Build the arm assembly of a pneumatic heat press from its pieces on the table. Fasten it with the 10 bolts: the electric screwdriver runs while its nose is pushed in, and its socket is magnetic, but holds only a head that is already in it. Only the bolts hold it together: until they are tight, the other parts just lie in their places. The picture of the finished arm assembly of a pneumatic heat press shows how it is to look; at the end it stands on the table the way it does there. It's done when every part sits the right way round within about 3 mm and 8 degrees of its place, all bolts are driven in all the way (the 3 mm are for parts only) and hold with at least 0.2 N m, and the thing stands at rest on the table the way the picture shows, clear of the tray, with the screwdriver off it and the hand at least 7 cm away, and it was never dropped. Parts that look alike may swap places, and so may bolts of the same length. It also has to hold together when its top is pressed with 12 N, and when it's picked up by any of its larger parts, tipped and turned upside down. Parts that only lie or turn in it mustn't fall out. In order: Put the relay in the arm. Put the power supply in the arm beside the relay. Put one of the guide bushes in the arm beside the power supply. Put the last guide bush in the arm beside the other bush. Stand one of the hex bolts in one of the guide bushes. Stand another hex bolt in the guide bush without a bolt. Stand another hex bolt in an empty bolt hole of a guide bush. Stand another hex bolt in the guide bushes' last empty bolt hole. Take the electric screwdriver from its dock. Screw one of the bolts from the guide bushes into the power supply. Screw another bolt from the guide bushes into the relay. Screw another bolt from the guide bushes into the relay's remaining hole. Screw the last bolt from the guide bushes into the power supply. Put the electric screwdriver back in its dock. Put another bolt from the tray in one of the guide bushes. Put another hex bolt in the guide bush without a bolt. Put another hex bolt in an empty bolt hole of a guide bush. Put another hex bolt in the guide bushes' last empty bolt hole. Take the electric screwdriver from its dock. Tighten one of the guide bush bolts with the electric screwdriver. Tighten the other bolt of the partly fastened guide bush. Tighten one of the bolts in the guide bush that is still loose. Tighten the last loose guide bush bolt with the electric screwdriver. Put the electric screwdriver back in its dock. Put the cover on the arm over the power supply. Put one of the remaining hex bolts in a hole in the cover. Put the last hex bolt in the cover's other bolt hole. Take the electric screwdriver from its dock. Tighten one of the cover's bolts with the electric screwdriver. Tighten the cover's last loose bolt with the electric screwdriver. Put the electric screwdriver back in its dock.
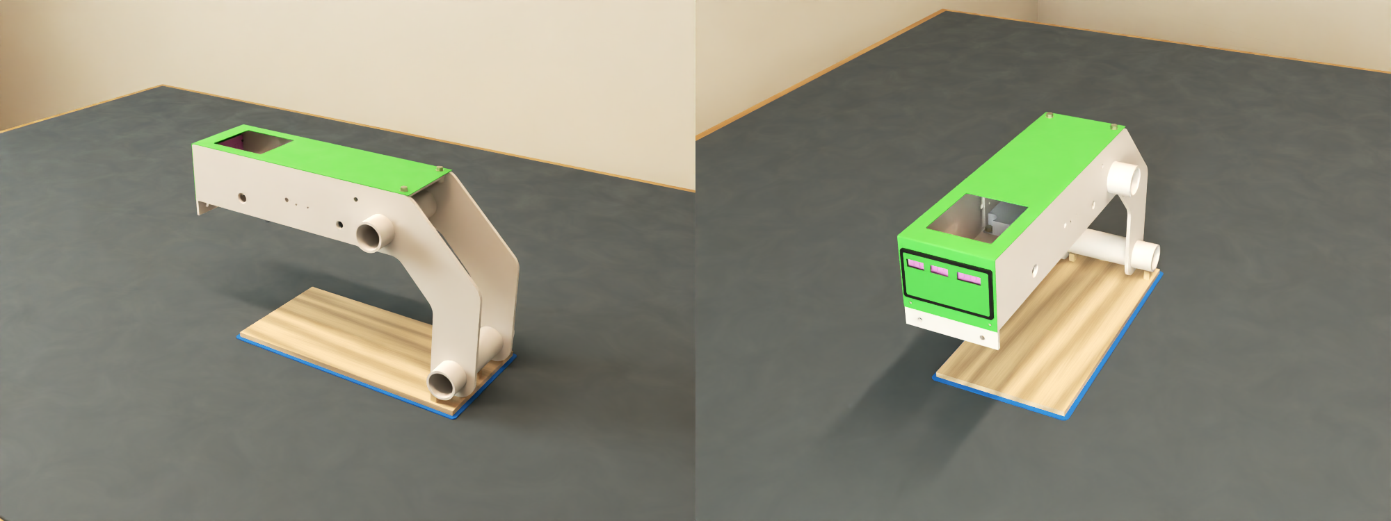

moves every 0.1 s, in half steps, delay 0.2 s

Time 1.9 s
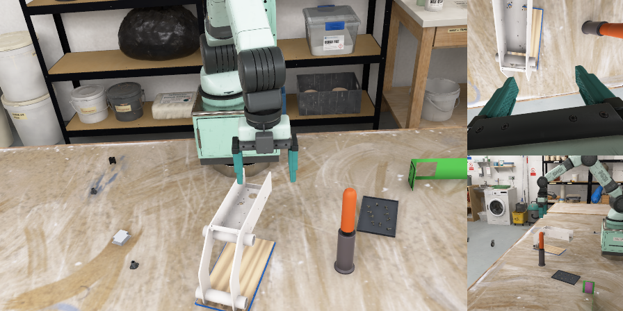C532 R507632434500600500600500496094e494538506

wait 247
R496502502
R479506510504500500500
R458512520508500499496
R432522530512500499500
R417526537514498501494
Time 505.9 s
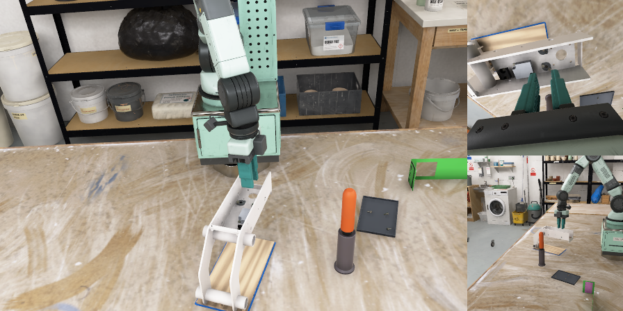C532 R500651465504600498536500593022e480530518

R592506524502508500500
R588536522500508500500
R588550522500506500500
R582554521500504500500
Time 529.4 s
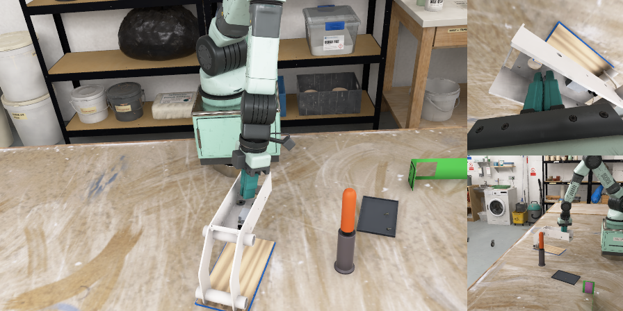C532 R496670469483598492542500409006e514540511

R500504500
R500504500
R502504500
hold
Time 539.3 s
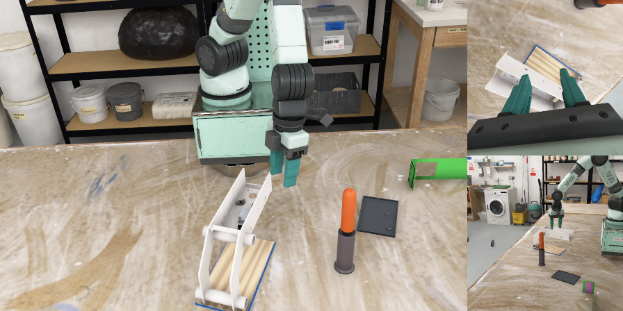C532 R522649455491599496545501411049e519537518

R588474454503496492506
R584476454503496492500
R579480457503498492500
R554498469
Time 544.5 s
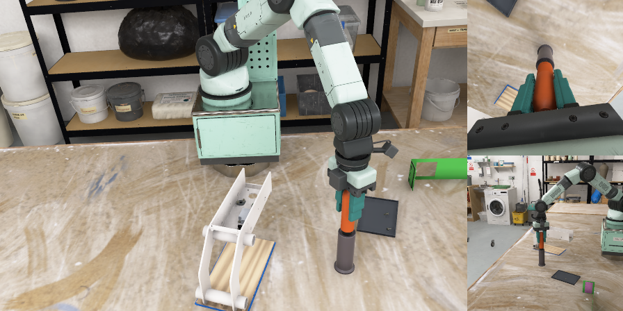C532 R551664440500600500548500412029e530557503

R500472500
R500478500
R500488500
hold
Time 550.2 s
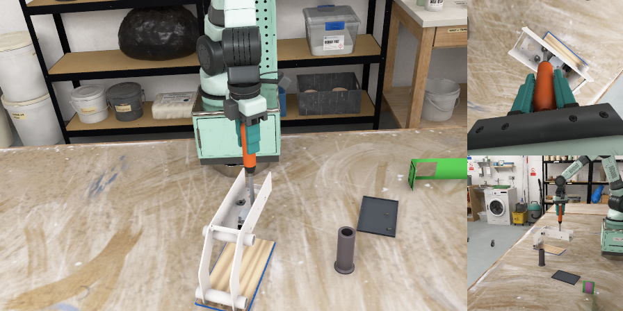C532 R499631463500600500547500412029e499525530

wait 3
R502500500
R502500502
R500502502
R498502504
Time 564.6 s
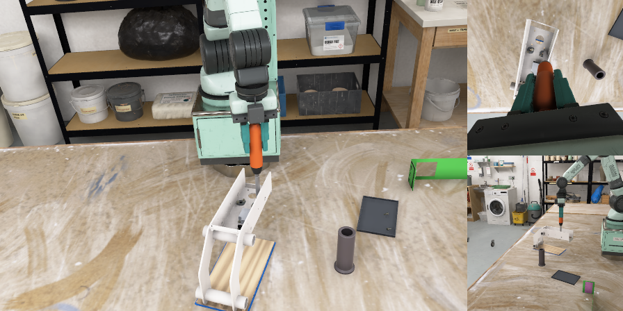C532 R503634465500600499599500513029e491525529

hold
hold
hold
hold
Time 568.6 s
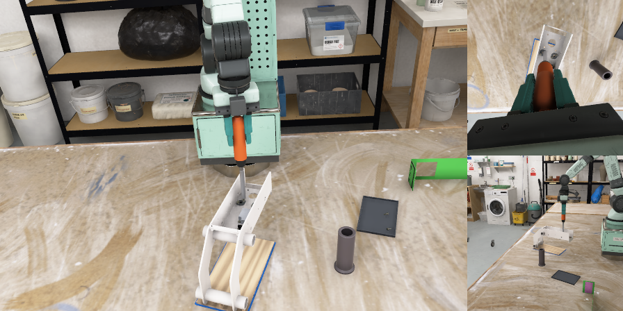C532 R494630468500600499599500512029e487523534

R500504500
R500504500
R500504500
R500504500
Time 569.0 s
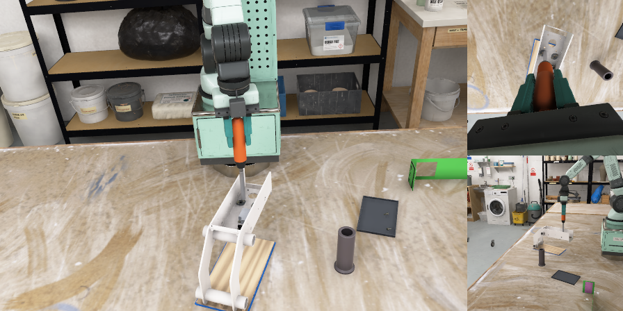C532 R494631468500600499599500512029e487523533

R500498500
hold
hold
hold
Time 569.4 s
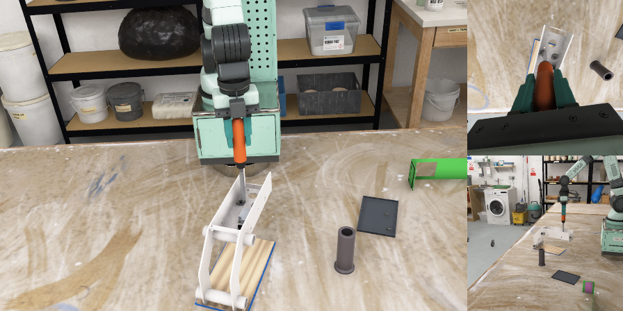C532 R494631468500600499599500512029e487523533

hold
hold
hold
R500500498
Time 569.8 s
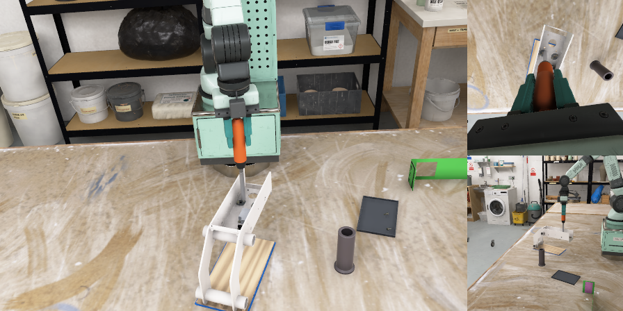C532 R494631468500600499599500512029e487523533

R500500496
R502502496
R504502498
R504500502
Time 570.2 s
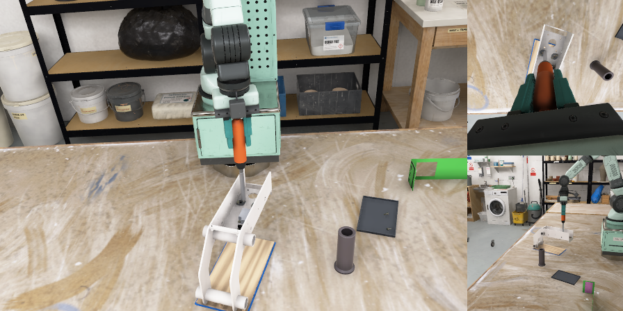C532 R494632468500600500599500511029e487523532

hold
R500500504
hold
R498500502
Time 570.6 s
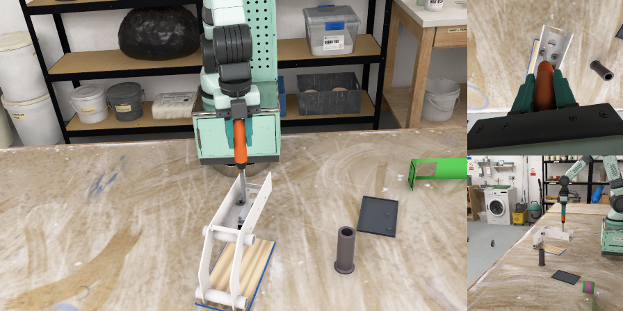C532 R494632468500600499599501512029e487523533

R496500500500500498500
R496502500
R498502498
R500502496
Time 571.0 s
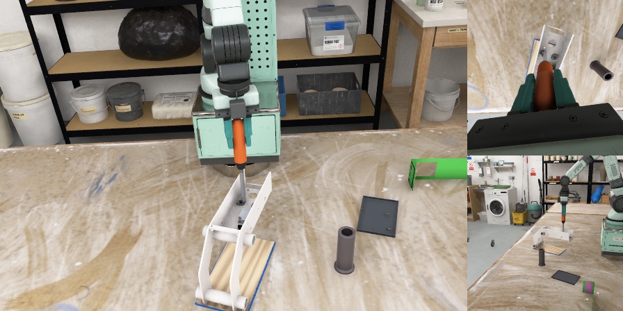C532 R493632469501600499599499512029e487523533

R502500496
hold
R502500500498504500500
R502500502498534500500
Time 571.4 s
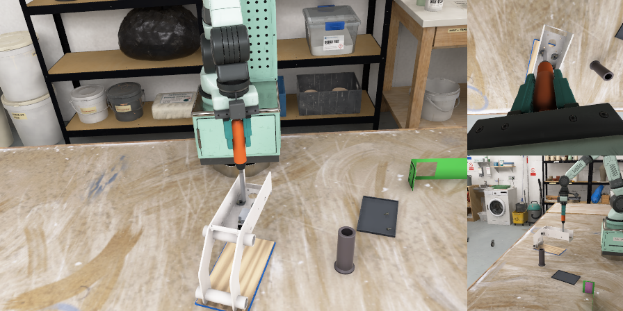C532 R494632468500600500599500512029e487523532

R502500500498570500500
R500502500500590498500
R500500500500594498500
R500500500500594498500
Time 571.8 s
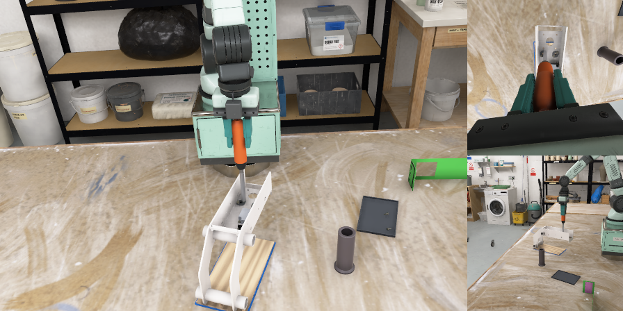C532 R494632468500600500595500469029e488523533

R500500500500594498500
R500502500500588498500
R500500500500556498500
R498500500
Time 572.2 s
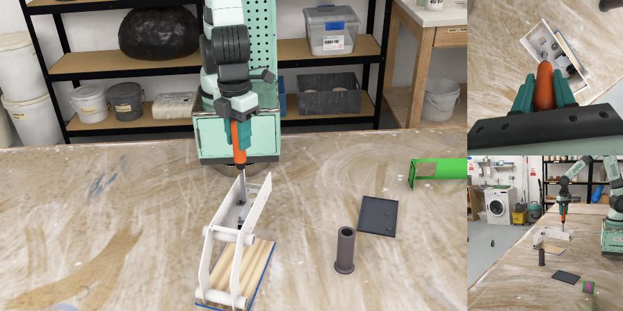C532 R494632468500600500554500416029e490523533

R498500500498504500500
hold
R500500500
hold
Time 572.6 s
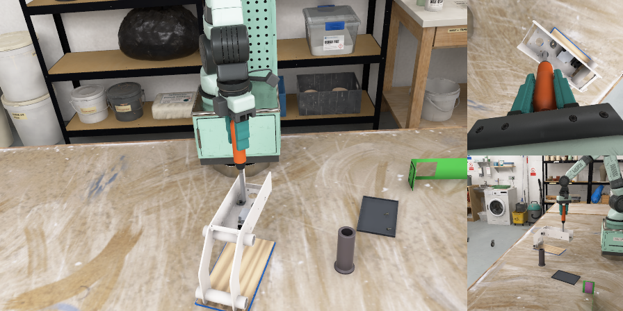C532 R493632468500600499546499411029e490523533

hold
R500504500
R500506500
R500508500
R500508500
R500508500
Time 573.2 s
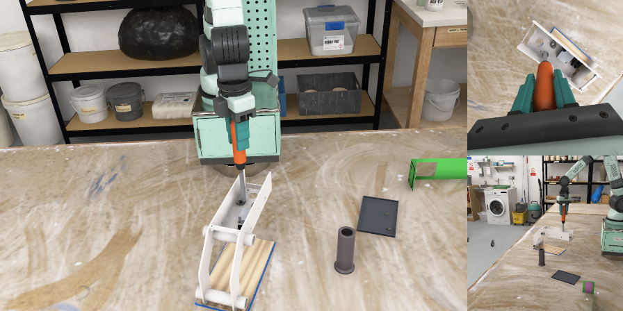C532 R493632469500600499546499411029e490523533

R498508500
hold
R500508500500500500500
hold
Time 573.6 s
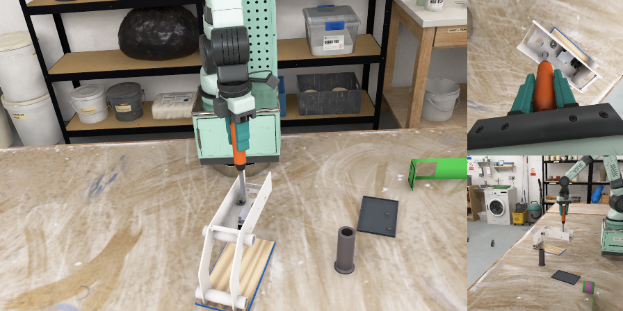C532 R493633469501600499546499411029e490523533

R500506500
hold
hold
hold
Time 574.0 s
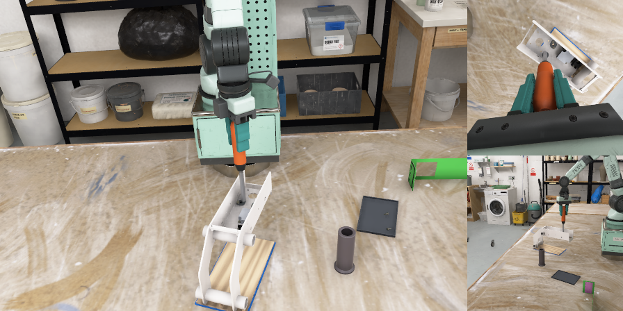C532 R493633468500600499546499411029e490523533

R500508500
hold
R500506500
hold
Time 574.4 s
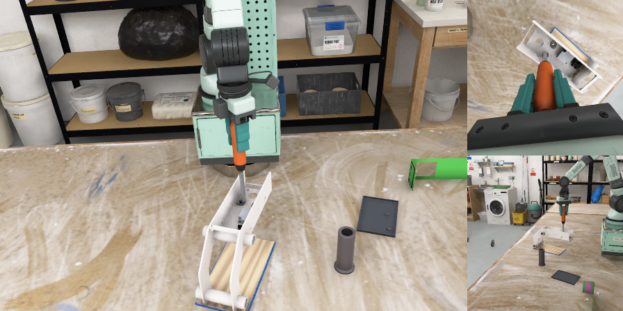C532 R493633468500600499546499411029e490523532

hold
hold
R500508500
hold
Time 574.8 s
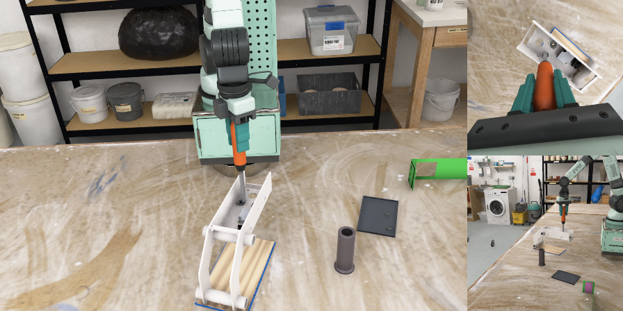C532 R493633468500600499546499411029e490523532

R500506500
hold
hold
hold
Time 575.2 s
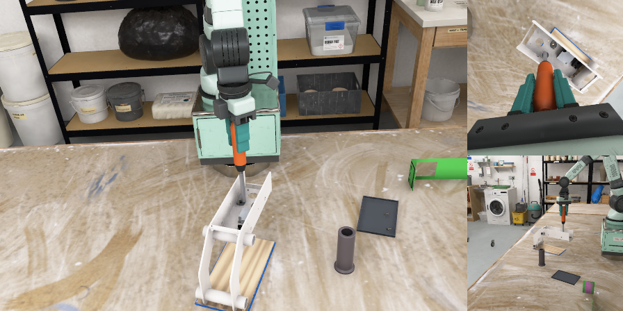C532 R493633468500600499546499411029e490523532

R500506500
hold
R500508500
hold
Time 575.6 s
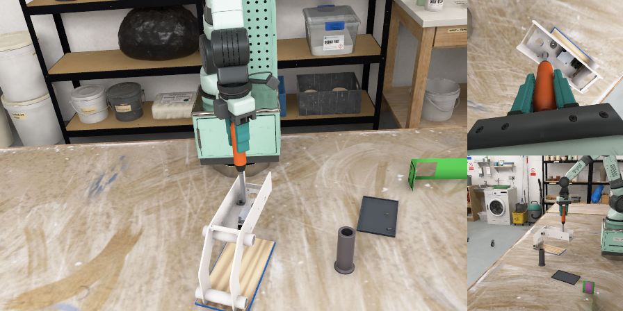C532 R493634468500600499546499411029e490523532

hold
hold
hold
hold
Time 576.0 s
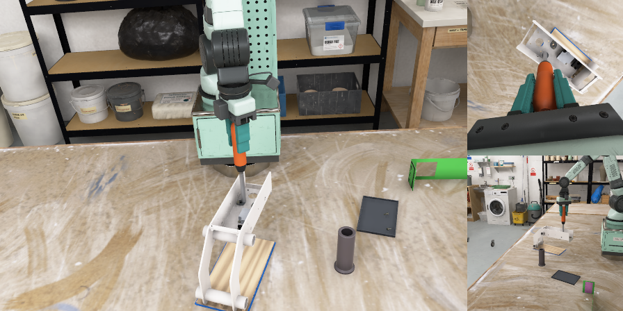C532 R493634468500600499547499412029e490523532

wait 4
R500500500
R498486500
R496474498
R492464497
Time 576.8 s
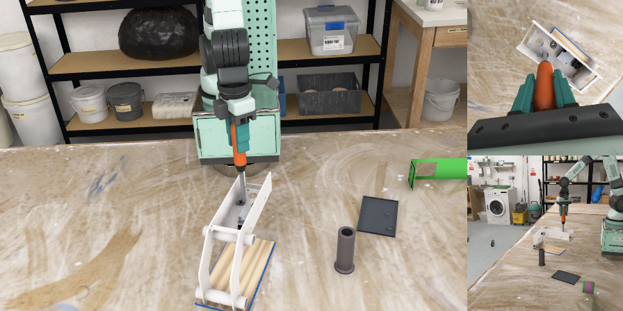C532 R493633468500600499546499411029e490523533

R489468493500500502500
R487488491
R489504493
R494510497
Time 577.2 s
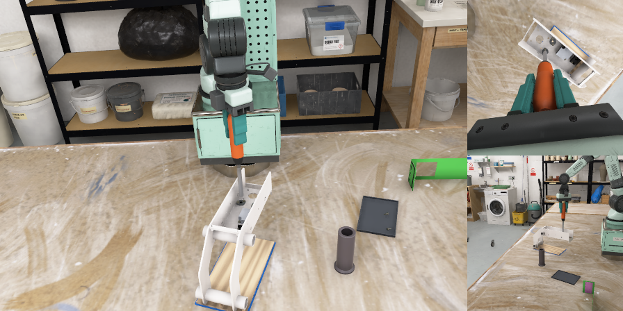C532 R492627467500600499546499411029e489522535

R498508498
R500506500
R500502500
hold
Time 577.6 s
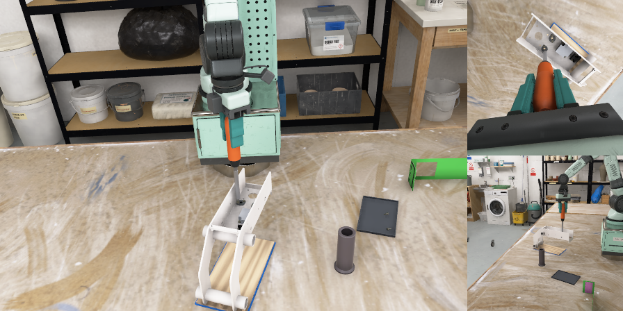C532 R490629467499600499546500411029e489523533

hold
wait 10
R498502500
R498504500
R498504500
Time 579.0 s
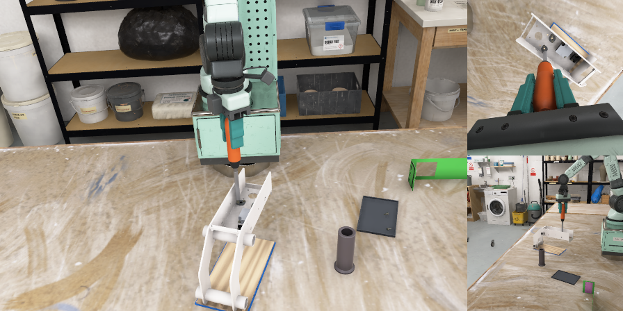C532 R490630467499600499546500411029e489523533

R500504500
R500504500
R500504500
R500504500
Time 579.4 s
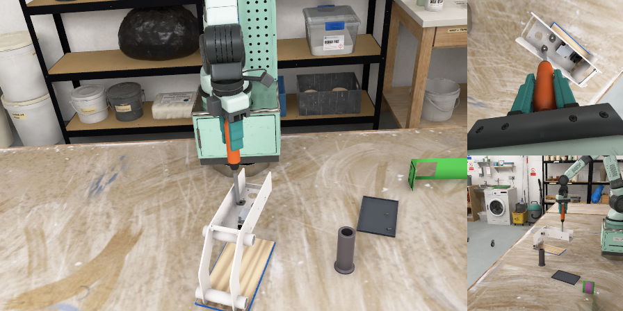C532 R490631467499600499546500411029e489523532

hold
R500498500
hold
hold
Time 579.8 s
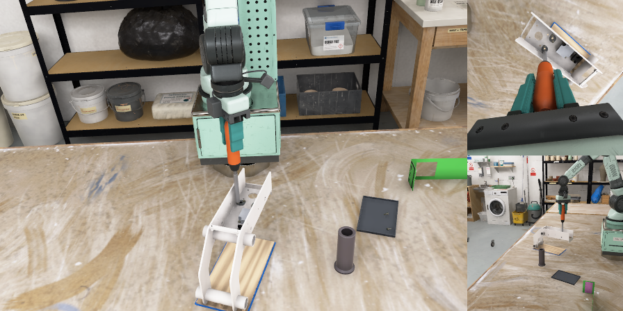C532 R490632467499600499546500411029e489523532

hold
hold
hold
hold
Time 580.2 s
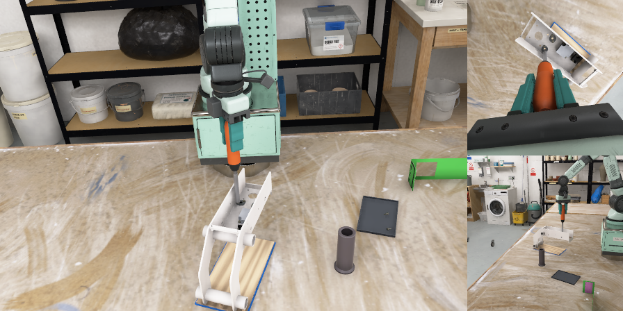C532 R490632467499600499546500411029e489523532

R500504500
R500510500
R500512500
R500508500
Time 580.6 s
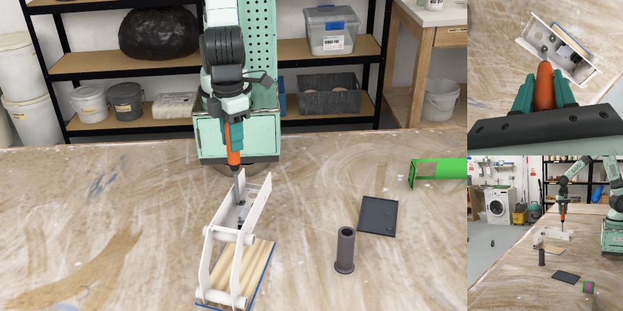C532 R490632467500600499546500411029e490524532

R500508500
R500508500
hold
R500508500
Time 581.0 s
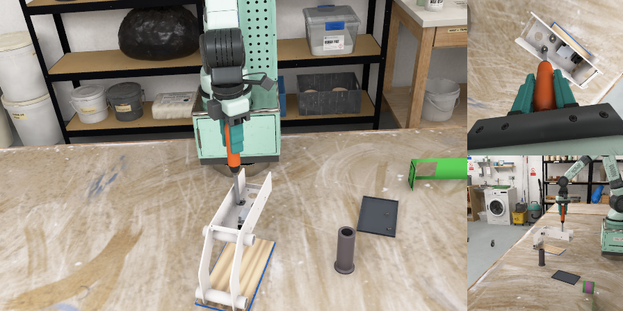C532 R490633467499600500546500411029e490524531

hold
hold
hold
hold
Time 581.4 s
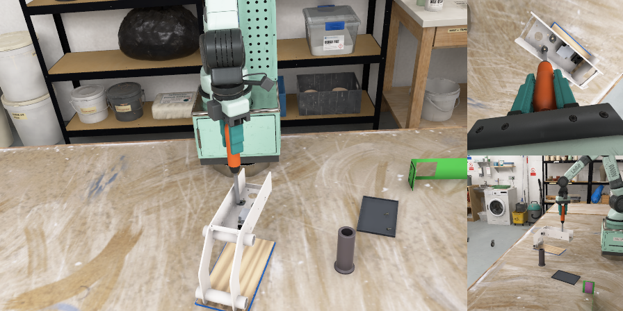C532 R490633467499600500546500411029e490524531

hold
hold
R500508500
hold
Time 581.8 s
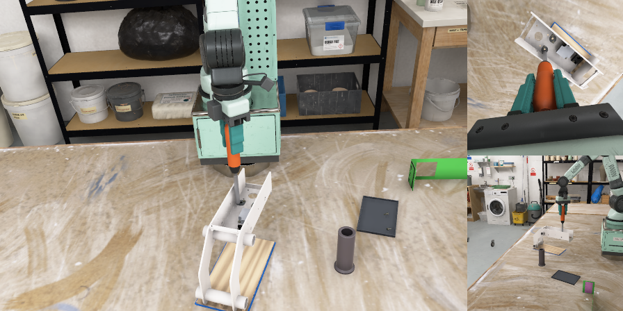C532 R490633467500600500546500411029e490524531

hold
hold
hold
hold
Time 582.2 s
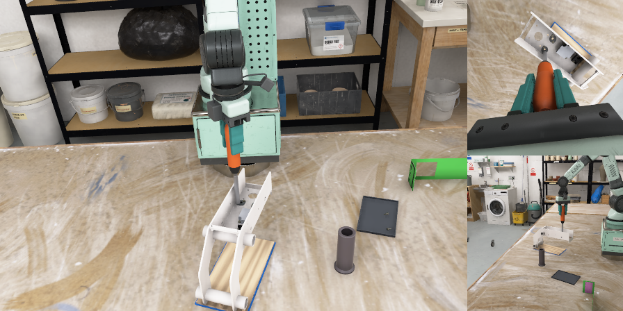C532 R490633467499600500547500411029e490524531

hold
R500508500
hold
hold
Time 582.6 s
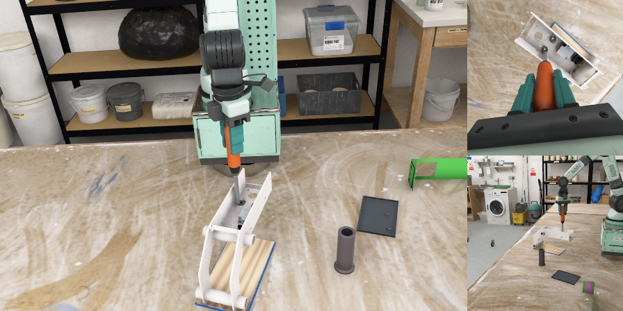C532 R490633467499600500546500411029e490524531

hold
hold
hold
R500508502
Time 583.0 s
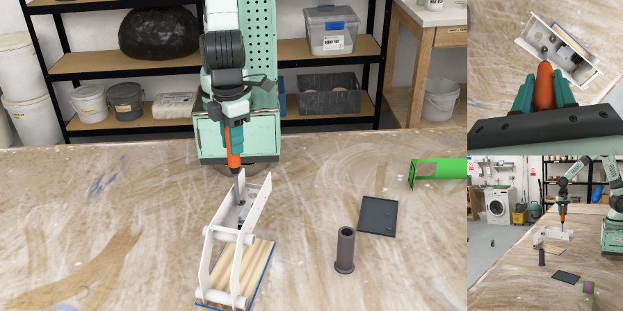C532 R490634467499600500547500411029e490524531

hold
hold
hold
hold
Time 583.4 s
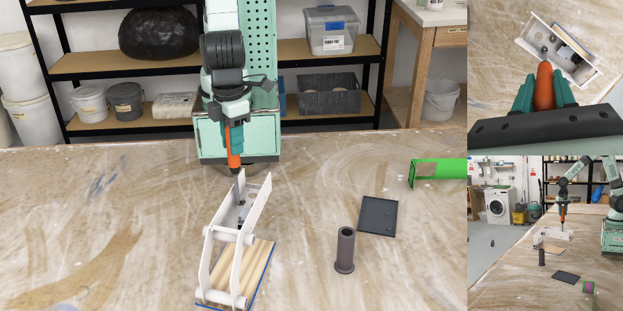C532 R490634467499600499547500412029e490524531

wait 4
R500502500
R500488500
R500468500
R500438502
R502416500500496500500
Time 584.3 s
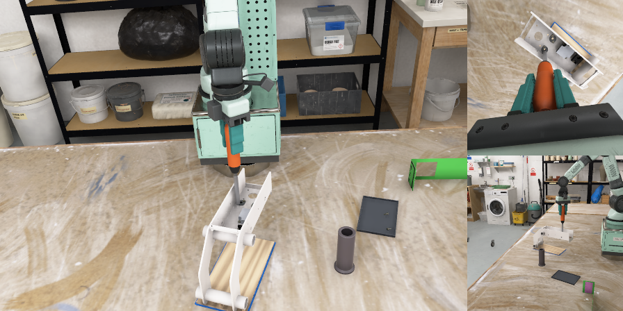C532 R490632467499600499546500411029e489523533

R510416495500482500500
R525432490500466500500
R546464480500452500500
R566490470500442500500
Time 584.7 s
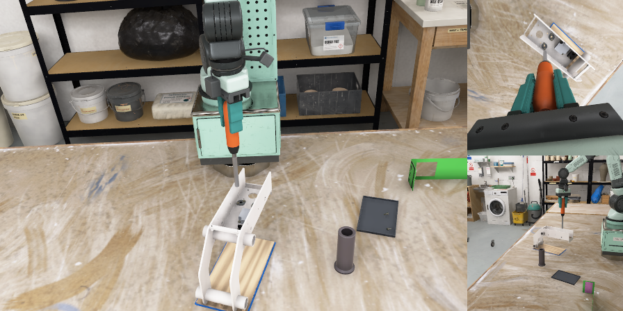C532 R491616466500600499554499416029e488521540

R575510465500438500500
R585518462500436500500
R589524462500438500500
R591530462500438500500
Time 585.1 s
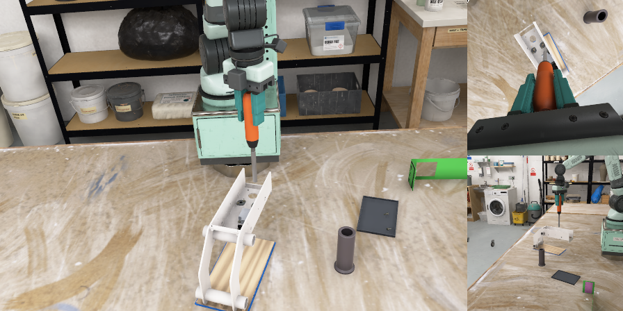C532 R506615460500600499584500446029e492524532

R595532460500438500500
R593532460500440500500
R591532460498440498500
R591530460498440498500
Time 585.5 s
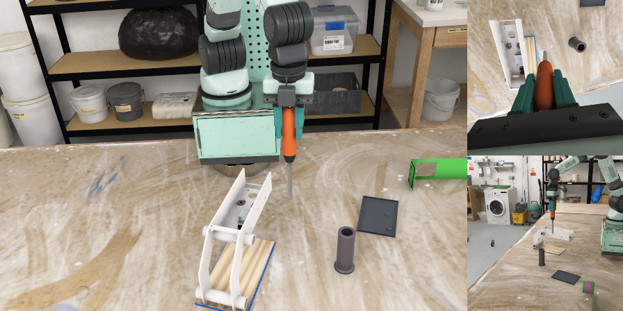C532 R526621451500600500599500490029e500530519

R591528460500440500500
R579528465500446500500
R554528475500460500500
R531524485500476498500
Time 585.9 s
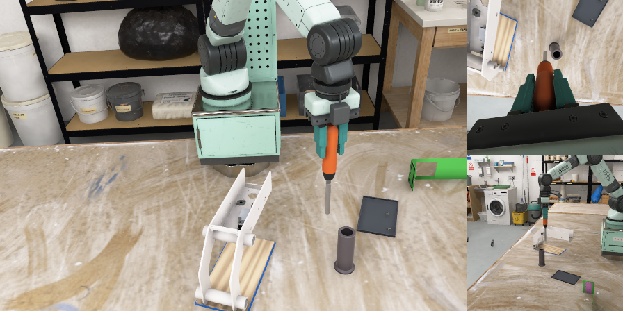C532 R545628443500600500594500534029e508541507

R515518493
R504512498
R500508500
R498506500
